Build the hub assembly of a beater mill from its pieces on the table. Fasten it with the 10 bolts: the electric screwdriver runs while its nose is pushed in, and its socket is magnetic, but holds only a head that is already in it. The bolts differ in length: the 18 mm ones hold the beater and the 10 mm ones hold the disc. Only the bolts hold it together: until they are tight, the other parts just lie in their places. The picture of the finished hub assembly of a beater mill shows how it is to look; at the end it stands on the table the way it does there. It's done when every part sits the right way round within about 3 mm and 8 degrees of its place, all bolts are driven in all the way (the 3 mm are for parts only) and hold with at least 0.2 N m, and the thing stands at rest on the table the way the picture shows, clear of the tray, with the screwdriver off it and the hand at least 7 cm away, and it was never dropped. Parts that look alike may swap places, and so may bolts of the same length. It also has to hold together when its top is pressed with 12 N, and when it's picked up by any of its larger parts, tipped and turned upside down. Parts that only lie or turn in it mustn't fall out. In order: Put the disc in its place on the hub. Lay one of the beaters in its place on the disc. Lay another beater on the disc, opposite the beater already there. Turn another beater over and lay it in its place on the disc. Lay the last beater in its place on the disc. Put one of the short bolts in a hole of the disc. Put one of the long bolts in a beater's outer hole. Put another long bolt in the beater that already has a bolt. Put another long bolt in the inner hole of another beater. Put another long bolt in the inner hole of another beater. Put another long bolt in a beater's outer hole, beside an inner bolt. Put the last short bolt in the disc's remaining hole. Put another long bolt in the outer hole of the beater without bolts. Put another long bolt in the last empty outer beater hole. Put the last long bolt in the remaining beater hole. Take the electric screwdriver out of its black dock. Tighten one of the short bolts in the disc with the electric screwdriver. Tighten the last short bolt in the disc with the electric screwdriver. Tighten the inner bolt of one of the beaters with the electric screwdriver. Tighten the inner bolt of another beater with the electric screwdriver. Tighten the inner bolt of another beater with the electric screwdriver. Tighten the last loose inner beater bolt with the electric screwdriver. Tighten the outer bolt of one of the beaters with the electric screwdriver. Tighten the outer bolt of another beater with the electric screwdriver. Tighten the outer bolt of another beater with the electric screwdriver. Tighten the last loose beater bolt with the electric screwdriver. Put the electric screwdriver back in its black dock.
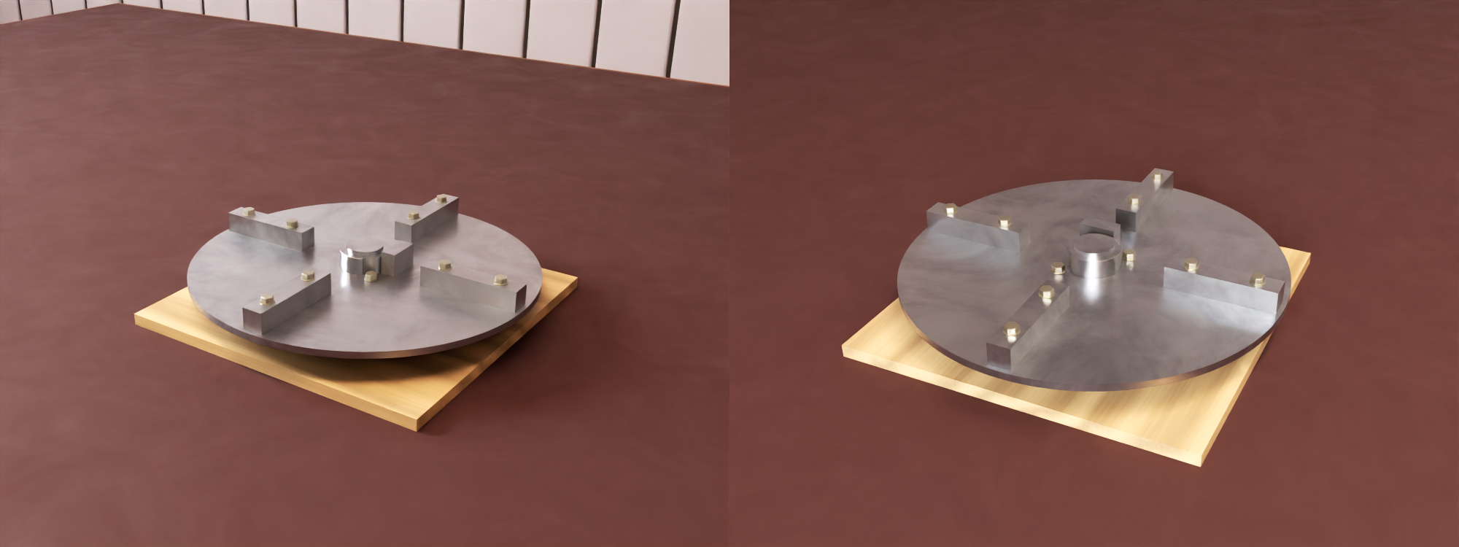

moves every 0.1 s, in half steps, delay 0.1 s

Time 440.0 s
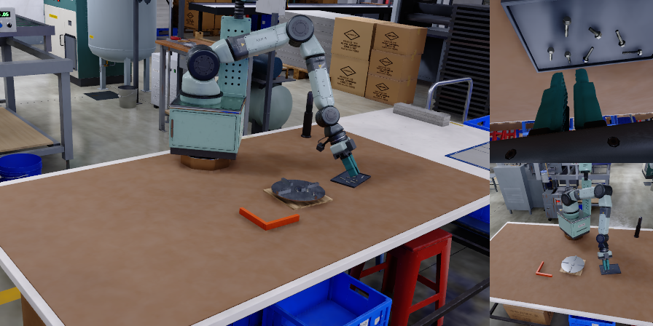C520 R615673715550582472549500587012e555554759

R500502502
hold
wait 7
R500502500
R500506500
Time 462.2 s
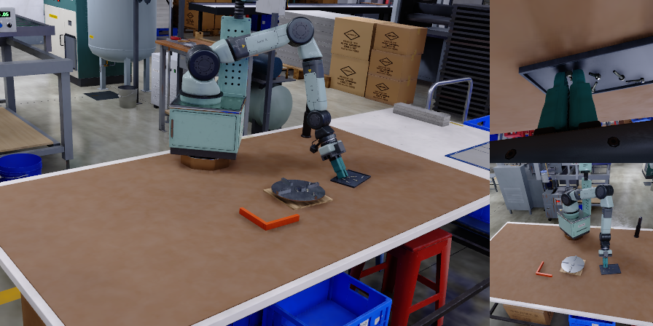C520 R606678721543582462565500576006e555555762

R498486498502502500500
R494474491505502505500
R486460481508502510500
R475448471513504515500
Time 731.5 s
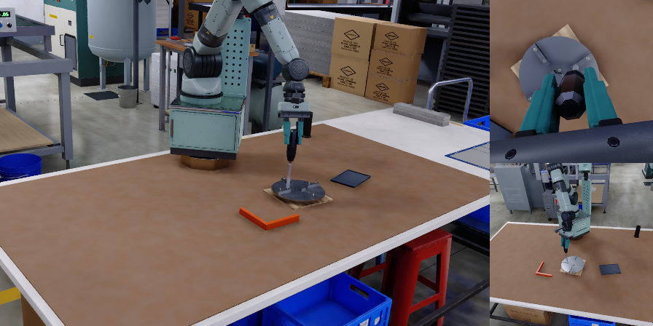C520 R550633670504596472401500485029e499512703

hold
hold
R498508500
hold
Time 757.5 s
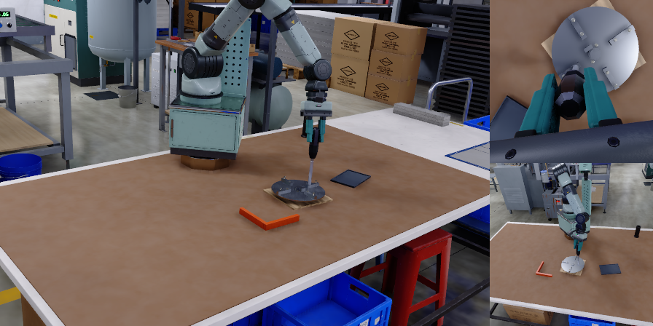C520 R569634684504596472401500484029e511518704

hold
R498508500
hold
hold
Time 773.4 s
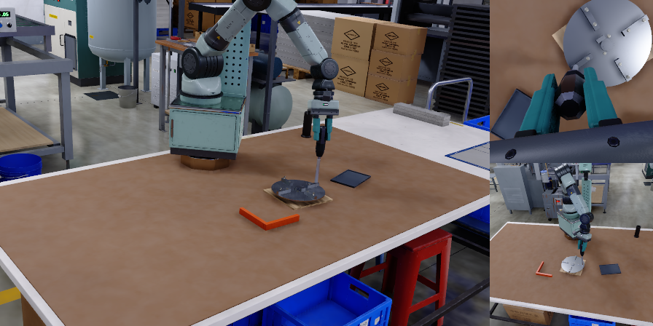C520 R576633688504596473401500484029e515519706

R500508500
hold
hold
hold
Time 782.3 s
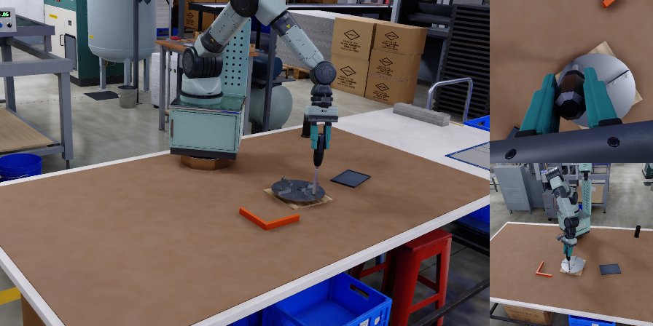C520 R570632661504596473401500485029e508523694

R498508500
hold
hold
hold
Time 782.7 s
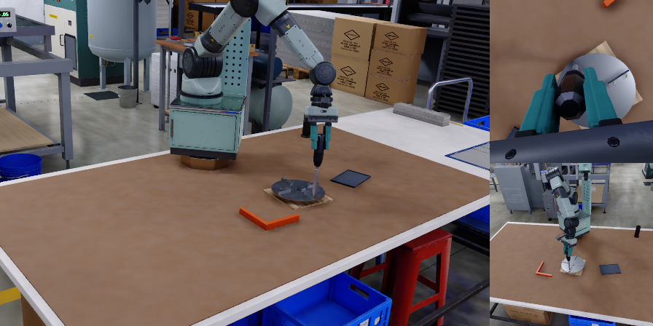C520 R570632661504596473401500485029e508523694

hold
R500508500
hold
hold
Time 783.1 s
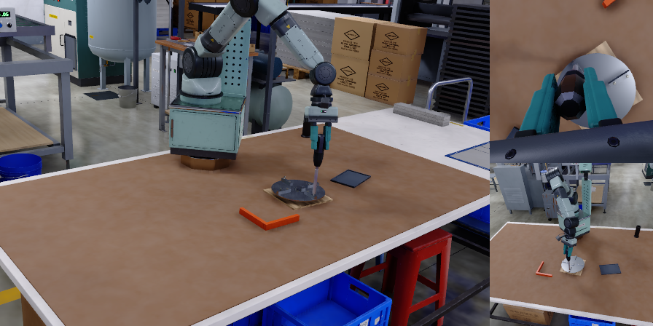C520 R570632661504596473401500485029e508523694

R498508500
hold
hold
R500508500
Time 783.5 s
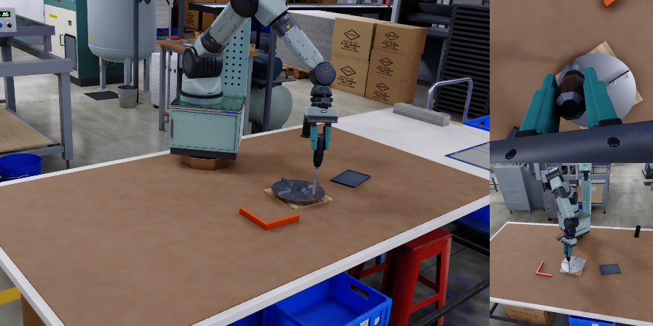C520 R570633661504596473401500484029e508523694

hold
hold
R498508500
hold
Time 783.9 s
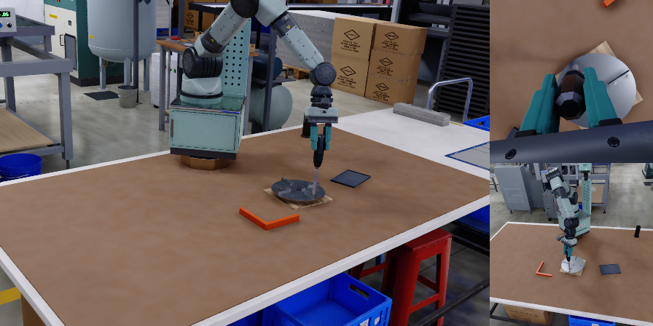C520 R570633661504596473401500485029e508523694

hold
R500508500
hold
hold
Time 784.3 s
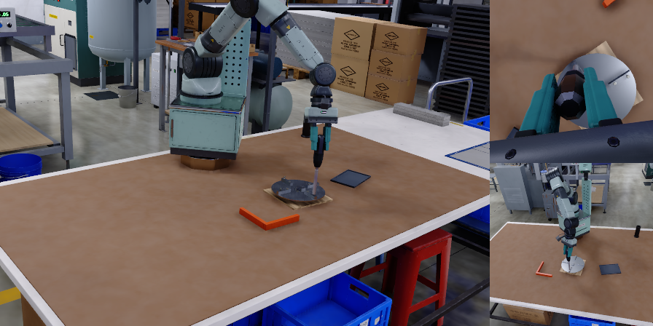C520 R570633661504596473401500485029e508524694

hold
R500508500
hold
hold
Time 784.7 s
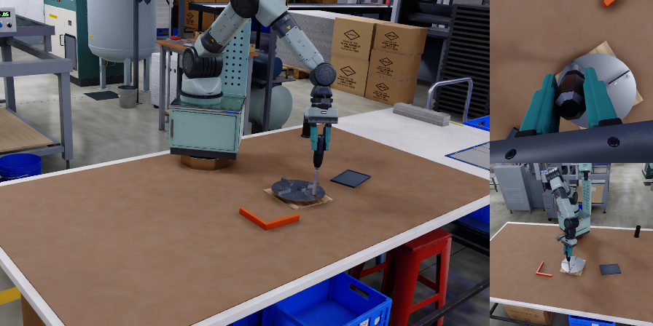C520 R570633661504596473401500484029e508524694

R498508500
hold
hold
R500508500
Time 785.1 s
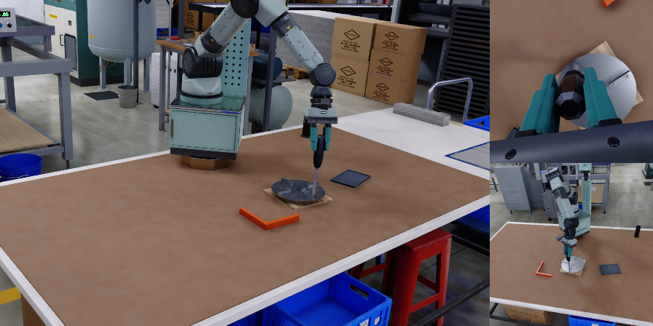C520 R570633661504596473401500484029e508524694

hold
hold
R498508500
hold
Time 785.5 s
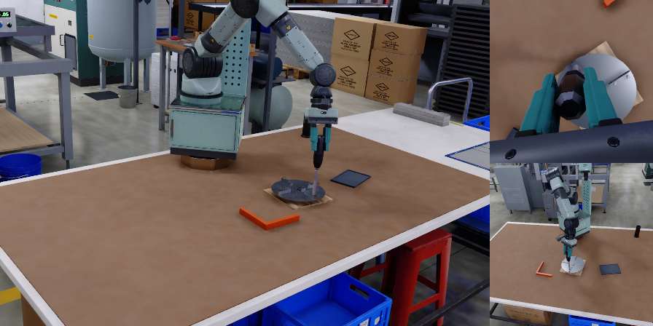C520 R570633661504596473401500484028e508524694

R500508500
hold
hold
R498508500
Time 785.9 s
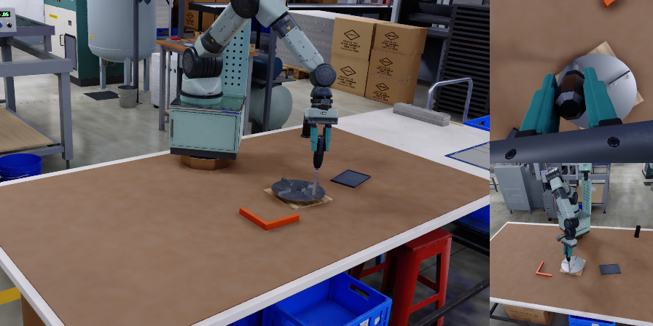C520 R570634661504596473401500484029e508524693

hold
R500508500
hold
hold
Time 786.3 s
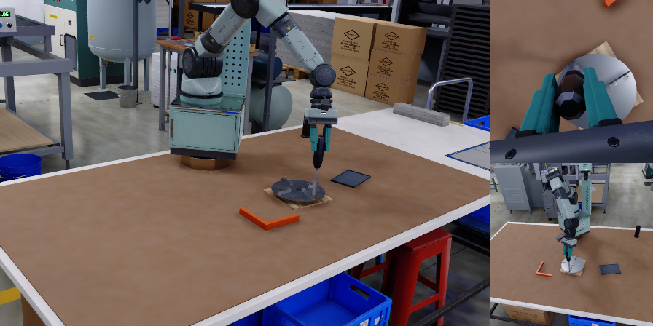C520 R570634661504596473401500484029e508524693

R498510500
hold
R500508500
hold
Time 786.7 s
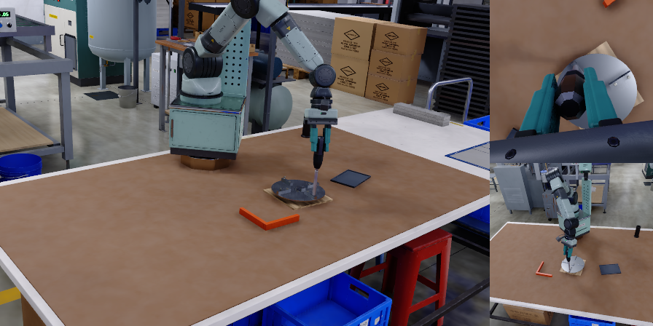C520 R570634660504596473401500484029e508524693

hold
hold
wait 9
Re511500508
hold
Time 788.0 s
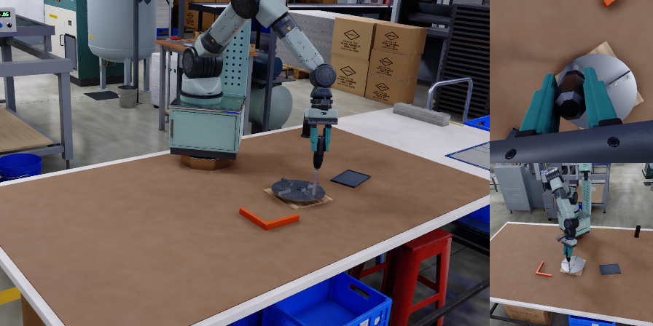C520 R570634660504596473401500485029e508524693

hold
R498504500
R498496500
R498486500
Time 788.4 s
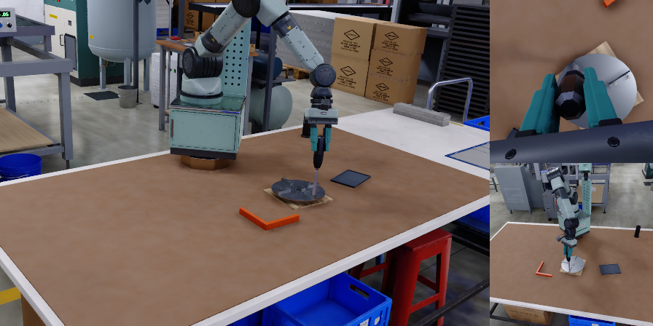C520 R570633661504596473401500484029e509523695

R498478500
R496474501
R489484502
R474494507
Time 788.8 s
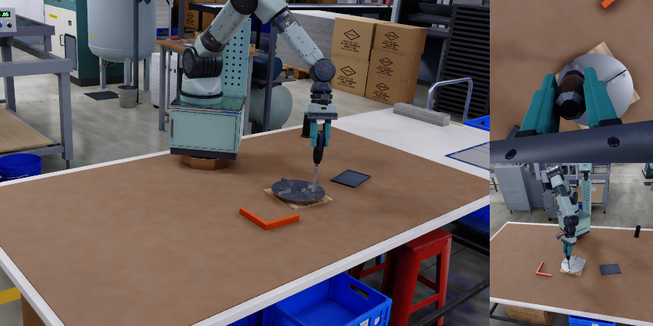C520 R570630661504596473401500485029e507521696

R455496511
R431496519
R416498524
R413500525
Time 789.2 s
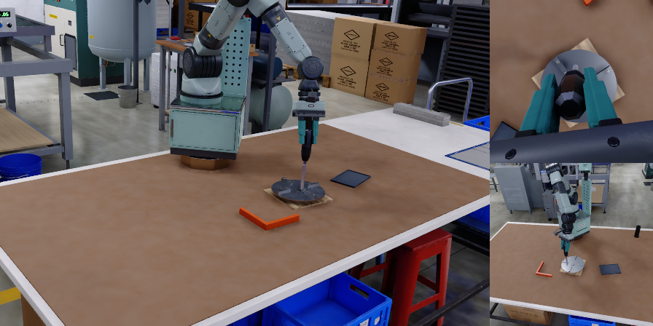C520 R558629664504596473401500484029e502516699

R426500524
R445500519
R467500512
R485500505
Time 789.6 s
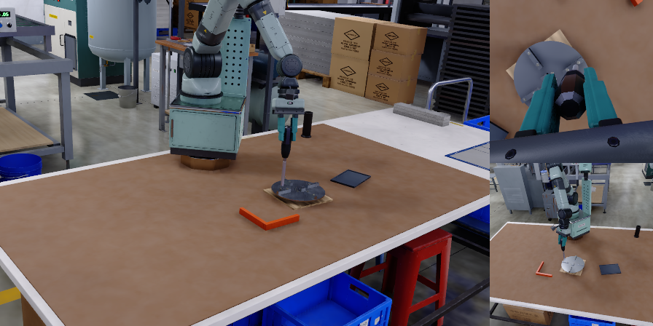C520 R544629668504596473401500484029e494510704

R493500503
hold
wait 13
R500500498
R501500494
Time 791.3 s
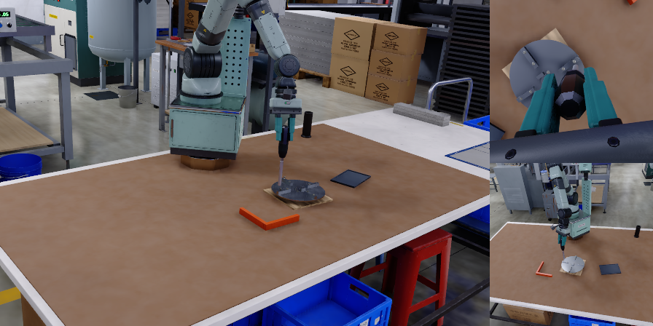C520 R543630668504596473401500485029e494509705

R502500490
R502500490
R502502490
hold
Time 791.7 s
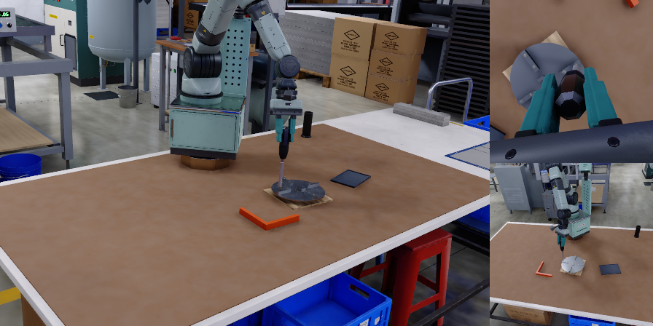C520 R543630667504596473401500485029e494510704

R501500496
R502502498
hold
R500502500
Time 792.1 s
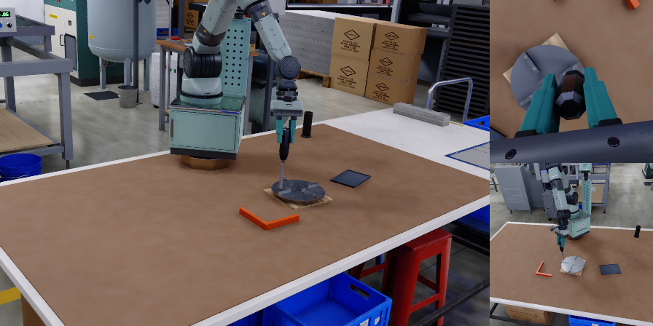C520 R543631666504596473401500485029e494510703

R500502500
hold
R500504500
hold
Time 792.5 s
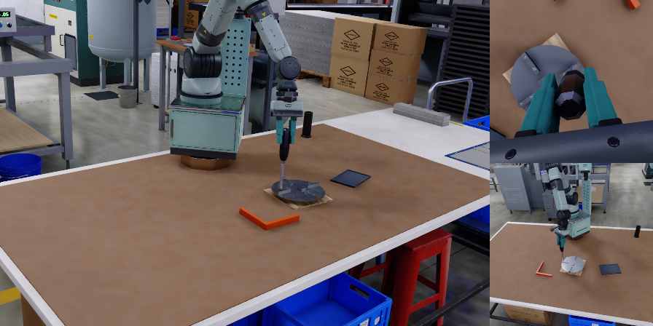C520 R543631666504596473401500485029e494511703

R500504500
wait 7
R500506500
hold
hold
R500506500
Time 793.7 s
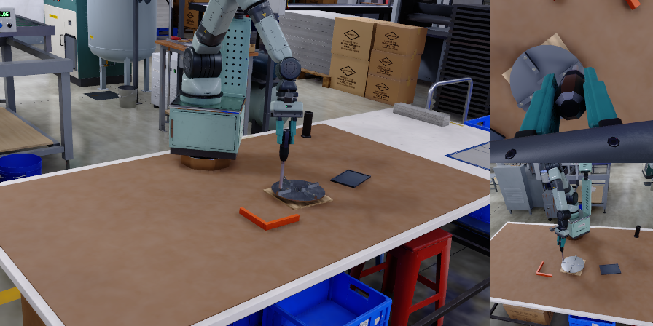C520 R543631666504596473401499485029e495511703

R500506500
hold
hold
R500506500
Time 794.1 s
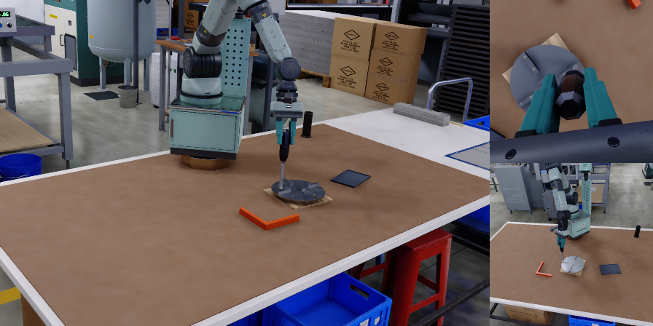C520 R543632666504596473401500485029e495511702

hold
hold
hold
R498506500
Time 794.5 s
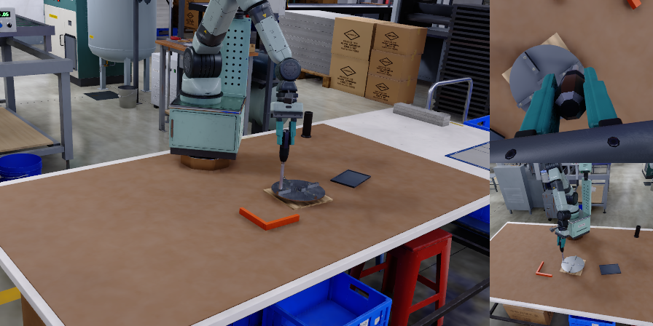C520 R543632666504596473401500485029e495511702

hold
hold
hold
R500506500
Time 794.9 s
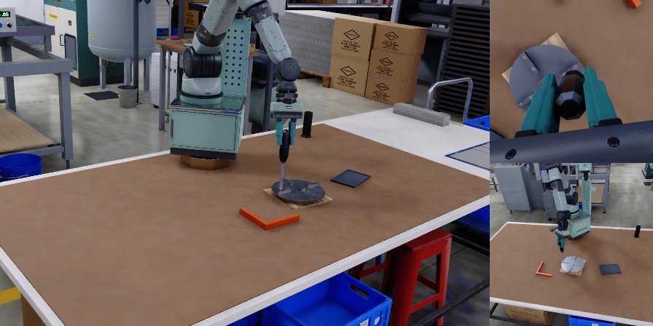C520 R543632666504596473401500484029e495511702

hold
hold
R498506498
hold
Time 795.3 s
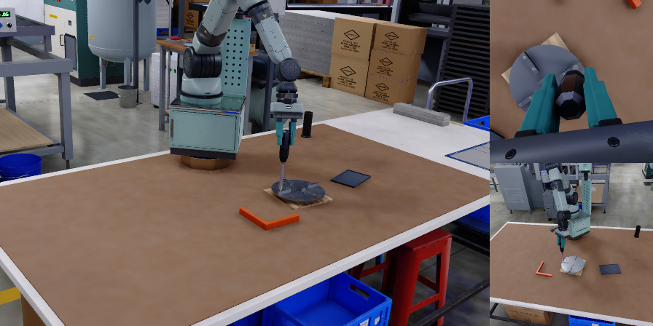C520 R543632666504596473401500484029e495511702

R498506500
R500506500
hold
hold
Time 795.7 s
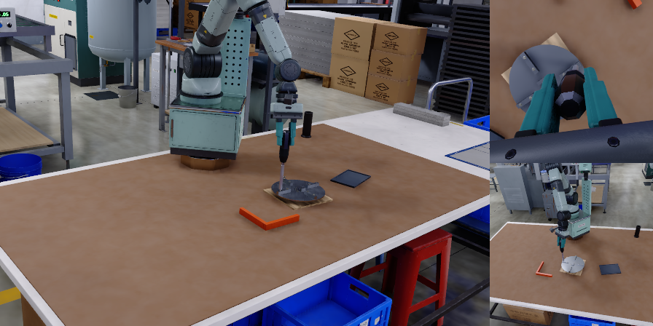C520 R543633666504596473401500484029e495511702

R498506500
hold
hold
hold
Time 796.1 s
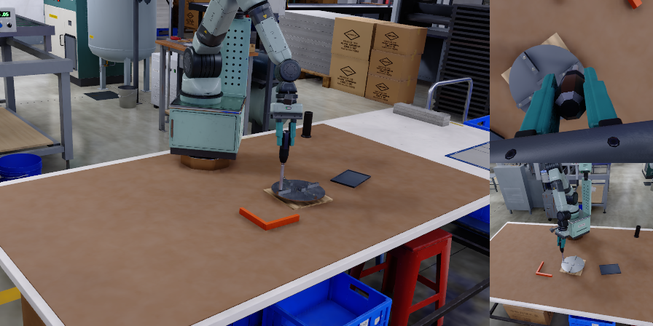C520 R543633666504596473401500484029e496511702

hold
R500506500
hold
R498506500
